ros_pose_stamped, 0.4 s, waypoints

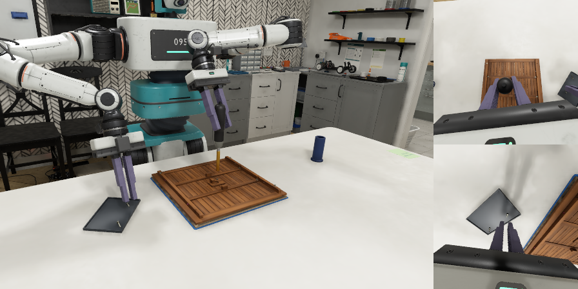R 396 -265 42, 35 4 -94, -12 99 0, 11. L 395 20 205, 48 9 -87, 17 -99 0, 34. Base. Camera 1107 -431 457, -80 49 -35, 51 86 3
right_pose: {position: {x: 0.3961, y: -0.2653, z: 0.0419}, orientation: {x: -0.061, y: 0.982, z: 0.010, w: 0.176}}
right_gripper: {position: 0.0110}
left_pose: {position: {x: 0.3954, y: 0.0198, z: 0.2051}, orientation: {x: -0.964, y: -0.083, z: -0.252, w: 0.023}}
left_gripper: {position: 0.0341}
base: {forward: 0.0000, left: 0.0000, turn_left: 0.000}

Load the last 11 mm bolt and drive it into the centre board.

right_pose: {position: {x: 0.3908, y: -0.2660, z: 0.0179}, orientation: {x: -0.040, y: 0.984, z: 0.006, w: 0.173}}
right_gripper: {position: 0.0088}
left_pose: {position: {x: 0.3951, y: 0.0197, z: 0.2060}, orientation: {x: -0.964, y: -0.083, z: -0.252, w: 0.023}}
left_gripper: {position: 0.0004}
